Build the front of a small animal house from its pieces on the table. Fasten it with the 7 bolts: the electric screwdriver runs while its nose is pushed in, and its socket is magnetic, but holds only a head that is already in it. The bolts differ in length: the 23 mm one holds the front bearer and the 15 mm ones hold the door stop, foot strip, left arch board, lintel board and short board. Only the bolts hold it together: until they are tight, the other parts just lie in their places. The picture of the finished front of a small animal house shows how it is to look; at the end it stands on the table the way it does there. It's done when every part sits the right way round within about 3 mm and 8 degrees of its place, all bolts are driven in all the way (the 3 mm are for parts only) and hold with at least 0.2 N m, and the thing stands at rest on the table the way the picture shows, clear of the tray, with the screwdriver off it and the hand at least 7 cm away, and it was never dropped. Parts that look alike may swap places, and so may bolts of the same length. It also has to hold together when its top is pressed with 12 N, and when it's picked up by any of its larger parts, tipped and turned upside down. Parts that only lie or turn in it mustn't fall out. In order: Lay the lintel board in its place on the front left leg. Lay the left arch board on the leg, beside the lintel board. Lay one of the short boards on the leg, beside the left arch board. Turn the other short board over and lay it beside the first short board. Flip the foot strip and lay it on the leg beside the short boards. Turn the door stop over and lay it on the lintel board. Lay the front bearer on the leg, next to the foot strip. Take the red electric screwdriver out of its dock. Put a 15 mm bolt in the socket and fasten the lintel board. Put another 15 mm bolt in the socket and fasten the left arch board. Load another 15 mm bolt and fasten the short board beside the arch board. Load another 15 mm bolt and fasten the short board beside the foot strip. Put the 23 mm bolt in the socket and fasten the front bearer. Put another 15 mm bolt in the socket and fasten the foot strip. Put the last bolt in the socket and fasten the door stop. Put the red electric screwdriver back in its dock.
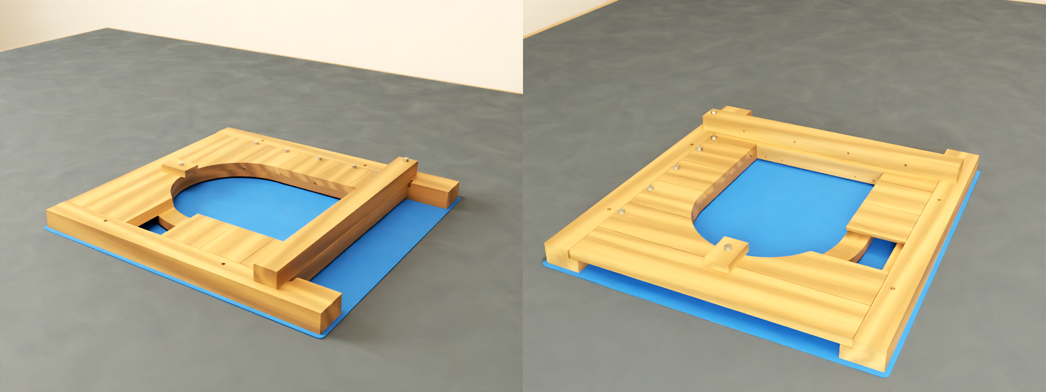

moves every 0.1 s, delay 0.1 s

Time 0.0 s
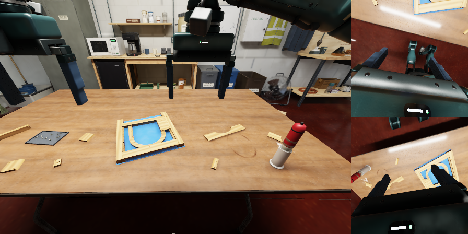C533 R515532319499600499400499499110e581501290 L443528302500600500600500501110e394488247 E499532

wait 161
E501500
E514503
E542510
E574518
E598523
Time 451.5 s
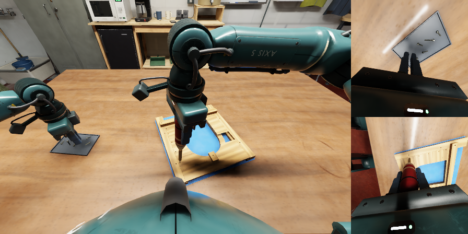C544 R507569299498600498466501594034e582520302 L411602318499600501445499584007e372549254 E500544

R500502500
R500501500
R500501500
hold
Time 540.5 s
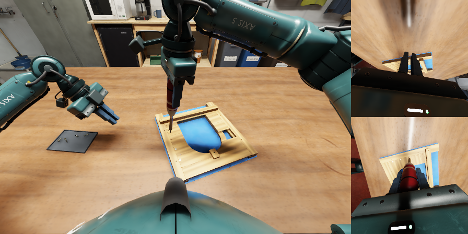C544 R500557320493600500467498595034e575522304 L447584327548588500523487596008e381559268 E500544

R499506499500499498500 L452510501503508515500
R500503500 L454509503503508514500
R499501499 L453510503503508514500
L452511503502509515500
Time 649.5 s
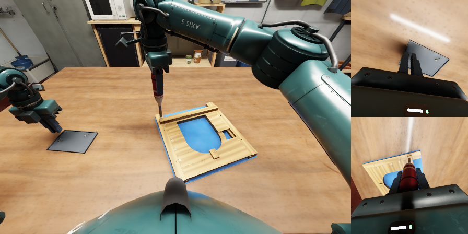C544 R488561342499600499466500594034e552522306 L388597328500600500599500511008e373554255 E500544

R500506500
R500506500
R500506500
R500506500
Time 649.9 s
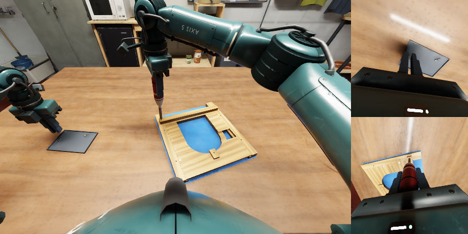C544 R488564342499600499466500594034e553523306 L388597328500600500599500511008e373554255 E500544

R500507500
hold
R500505500
hold
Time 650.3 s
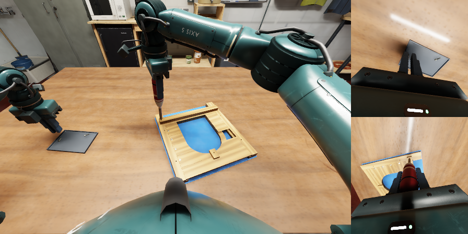C544 R488565342499600499466500594034e553524306 L388597328500600500599500511008e373554255 E500544

R500506500
hold
hold
R500506501
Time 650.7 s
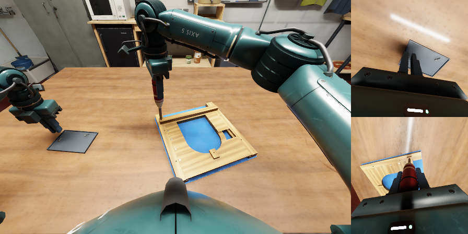C544 R488565342499600500466500594034e553524306 L388597328500600500599500511008e373554255 E500544

hold
hold
R500506500
hold
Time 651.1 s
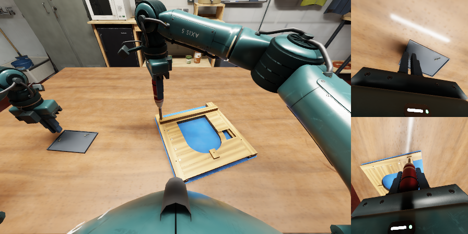C544 R488565342499600499466500594034e553524306 L388597328500600500599500511008e373554255 E500544

hold
R500506501
hold
hold
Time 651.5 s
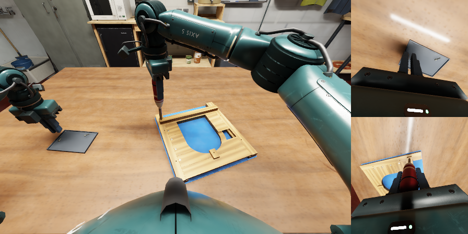C544 R488565342499600499466500594034e553524306 L388597328500600500599500511008e373554255 E500544

R500506500
hold
hold
R500506501
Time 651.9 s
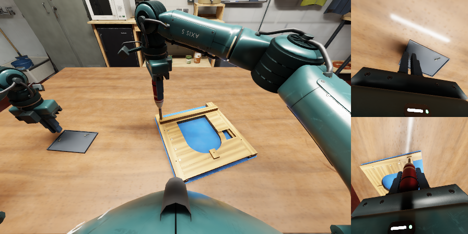C544 R488565342499600500466500594034e553524306 L388597328500600500599500511008e373554255 E500544

hold
R500506500
R500507500
hold
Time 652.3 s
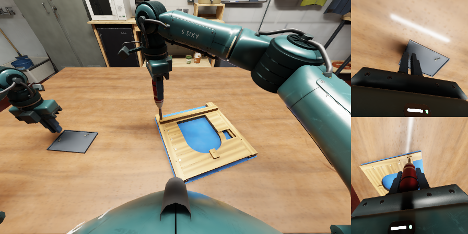C544 R488566342499600499466500594034e553524306 L388597328500600500599500511008e373554255 E500544

R500506501
hold
hold
R500506500
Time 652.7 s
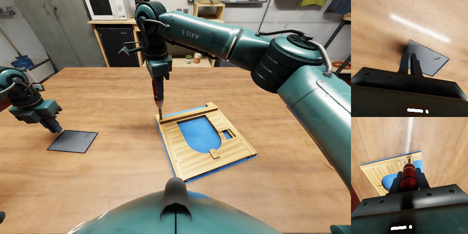C544 R488566342499600499466500594034e553524306 L388597328500600500599500511008e373554255 E500544

hold
hold
R500506501
hold
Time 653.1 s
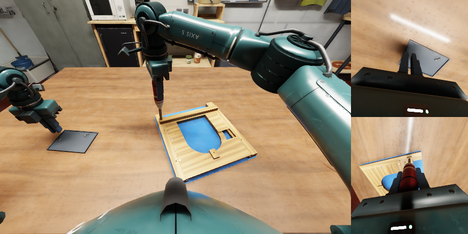C544 R488566342499600500466500594034e553525306 L388597328500600500599500511008e373554255 E500544

R500507500
hold
hold
R500506501
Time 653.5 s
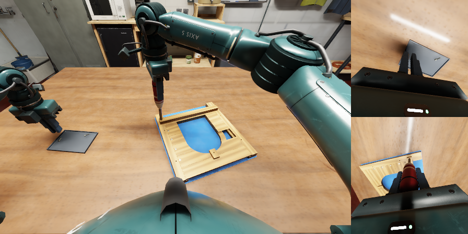C544 R488566342499600500466500594034e553525306 L388597328500600500599500511008e373554255 E500544

hold
hold
R500506500
hold
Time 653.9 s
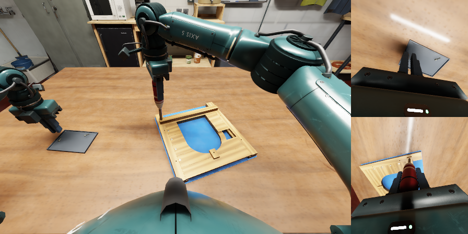C544 R488566342499600499466500594034e553525306 L388597328500600500599500511008e373554255 E500544

hold
R500507501
hold
hold
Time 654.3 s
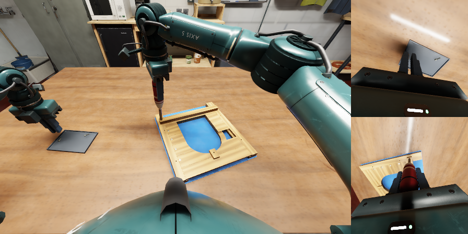C544 R488566342499600499466500594034e553525306 L388597328500600500599500511008e373554255 E500544

hold
R500506500
hold
hold
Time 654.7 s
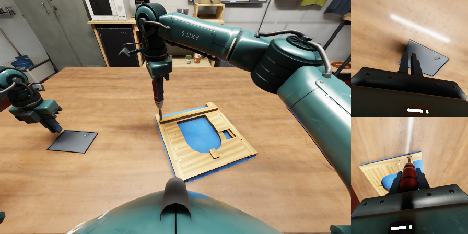C544 R488566342499600499466500594034e553525306 L388597328500600500599500511008e373554255 E500544

hold
hold
hold
hold
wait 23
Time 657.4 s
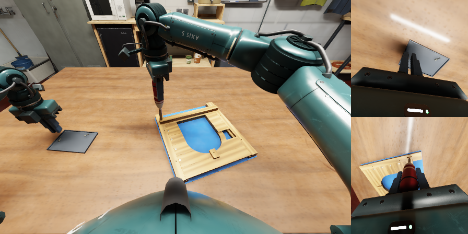C544 R488566342499600500466500594034e553525306 L388597328500600500599500511008e373554255 E500544

hold
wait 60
L500501500
L500502498
R500505501 L501504495
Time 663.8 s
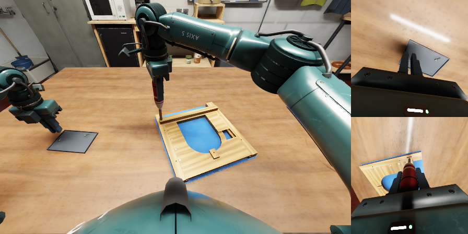C544 R488566342499600500466500594034e553525306 L388597328500600500599500511008e373554255 E500544

R500503501 L502506490
R500499500 L502509487500499500500
R500495500 L502510486
R501490500 L502510487500500500504
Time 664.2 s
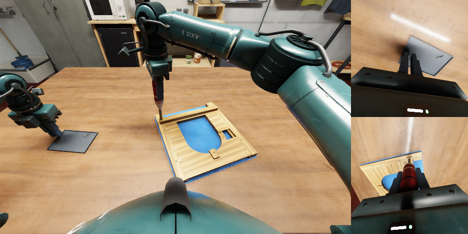C544 R488566342499600499466500594034e553524306 L389600324500600500599500512008e371552251 E500544

R503482498500500501500 L502509491
R506477495501501504500 L501508495
R510481491500502508500 L500508498
R514484488499502511500 L500506500
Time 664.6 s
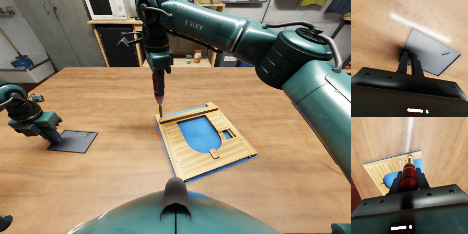C544 R489559341496600500467499594034e556522306 L389604320500600500599500512012e370550247 E500544

R519487484499503514500 L500503500
R522489481499504517500
R523491480499504518500 L500501500
R523491480498504517500 L500501500500500500488
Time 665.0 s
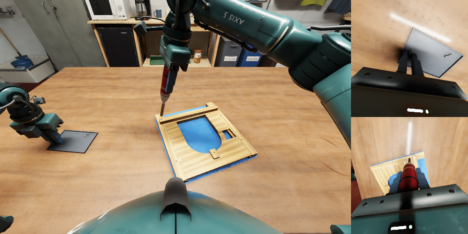C544 R497554335475597500472493596034e575525305 L389605320500600500599500512012e370551247 E500544

R520492482498503515500
R517493485498503513500
R512495489499502509500 L500501499
R507496494499501506500 L501500499
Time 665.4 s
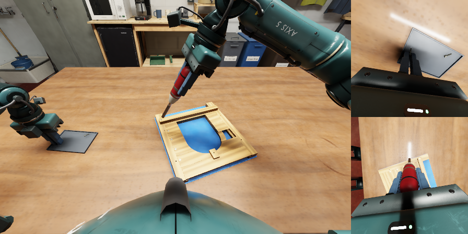C544 R506550327454589500480489597034e594532299 L389605320500600500599500512006e370551247 E500544

L503500497
R501499499 L505500496
L504500497
L503500498500500500515
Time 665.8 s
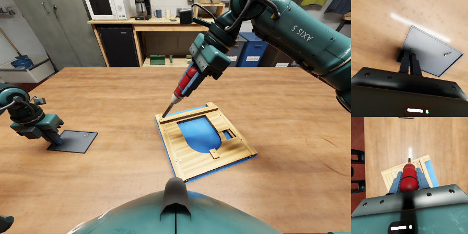C544 R508549325449586500481489598034e598533297 L391605318500600500599500512006e370550246 E500544

L502500499500500500506
hold
hold
hold
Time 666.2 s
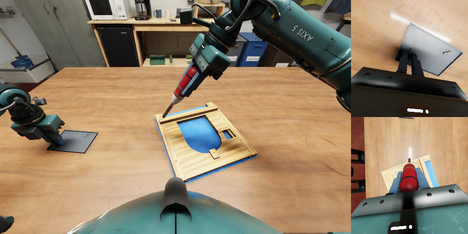C544 R508549325449586500481489598034e598533297 L391605318500600500599500512012e370550246 E500544

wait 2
L500497500
L499494501
L499490505
L498487510
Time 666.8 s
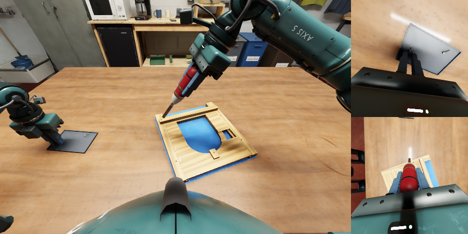C544 R508549325449586500481489598034e598533297 L391604318500600500599500512012e370550246 E500544

L497487514
L498489515500500500497
L498492513500500500506
L498495509
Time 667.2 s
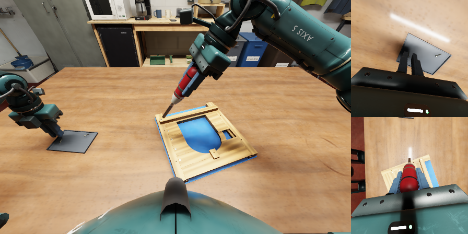C544 R508549325449586500481489598034e598533297 L390598324500600500599500512008e372552251 E500544

R500499500
hold
hold
L500500500
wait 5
Re493517504 Le501504501
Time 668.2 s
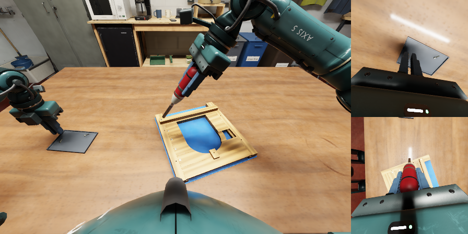C544 R508549325449586500481489598034e598533297 L390597326500600500599500512008e373553254 E500544

hold
hold
hold
hold
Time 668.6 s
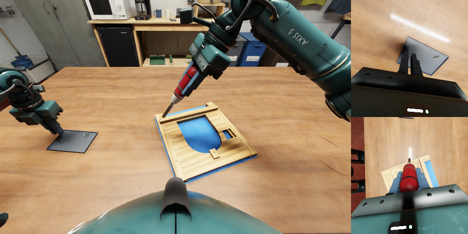C544 R508549325449586500481489598034e596537298 L390597326500600500599500512008e373554254 E500544

hold
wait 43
L500502499500499500500
L500504497
L500508495500498500500
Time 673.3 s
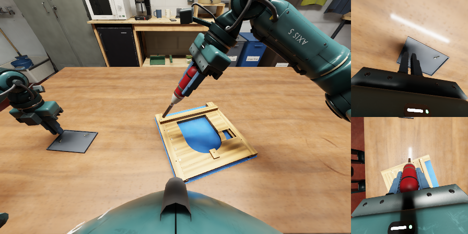C544 R508549325449586500481489598034e596537298 L390598326500600500599500513008e373554254 E500544

L501512493500497500500
L501513494
L500511496500499500500
L500509498
